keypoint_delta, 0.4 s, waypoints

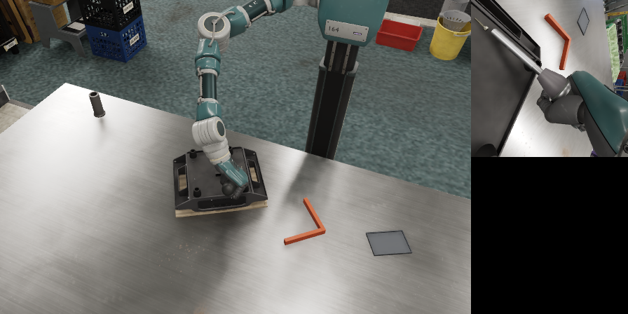R -18 905 721, -26 89 -36, 96 24 -11, 0, tips 37 64 102, 19 34 73, 5 33 73, -9 28 69, -21 27 68. Base. Camera 1010, 0 71 70, 100 -1 0

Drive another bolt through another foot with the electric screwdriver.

R500506504500500500500500500t498502499i502509482m500510484r498512482l498513479 B500500500
